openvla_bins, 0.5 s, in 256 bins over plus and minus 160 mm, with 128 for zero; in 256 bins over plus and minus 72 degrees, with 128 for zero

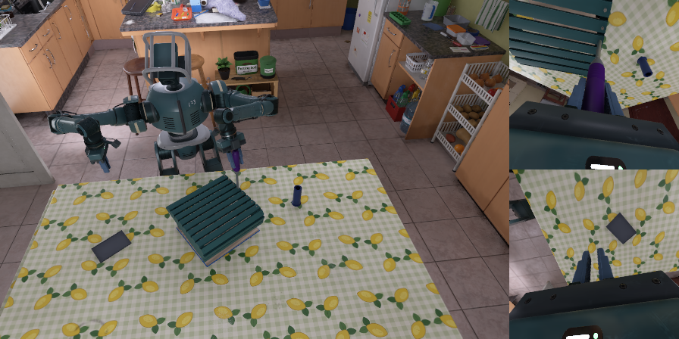R -608 -6 1362, 2 72 69, 15 68 -71, 14. L -74 -27 1387, 23 88 42, 81 -41 42, 31. Base. Camera 1283, -2 -72 -70

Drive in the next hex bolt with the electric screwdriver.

128 128 128 128 128 128 32 128 130 129 128 128 128 2 128 128 128
